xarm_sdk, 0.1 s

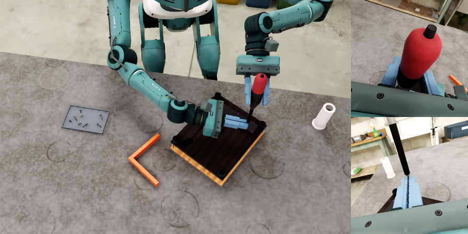R 628 128 891, 25 96 -11, 97 -26 0, 2. L 645 134 1038, 86 -12 -50, -15 -99 -1, 34. Base. Camera 1181 -144 1830, -54 6 -84, 10 100 0
right.set_servo_cartesian([628.1, 127.7, 890.8, -178.5, -83.6, 73.7])
right.set_gripper_position(12)
left.set_servo_cartesian([644.7, 134.2, 1038.5, -178.9, -60.3, -9.4])
left.set_gripper_position(263)
base.move(0.0, 0.0, 0.0)

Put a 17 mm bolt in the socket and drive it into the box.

right.set_servo_cartesian([627.4, 128.1, 894.5, -179.0, -84.2, 74.4])
right.set_gripper_position(2)
left.set_servo_cartesian([645.2, 134.1, 1032.0, -178.9, -60.2, -9.5])
left.set_gripper_position(77)
base.move(-0.1, 0.0, 0.0)
